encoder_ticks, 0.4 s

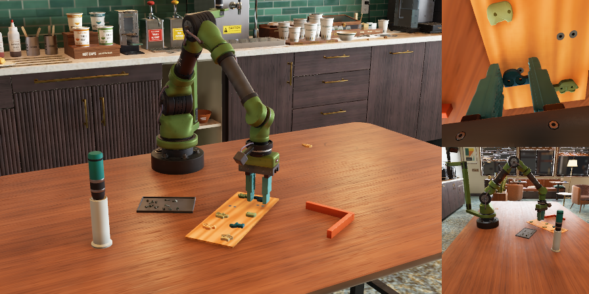R joints 48 33 13 104 -24 51 -126, 333 -259 36, 0 0 -100, -99 12 0, 32. Camera 664 -1599 605, -29 91 -30, 95 31 0
2598,2428,2198,3236,1776,2624,616,32

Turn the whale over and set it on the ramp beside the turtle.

2597,2431,2197,3239,1778,2614,622,28
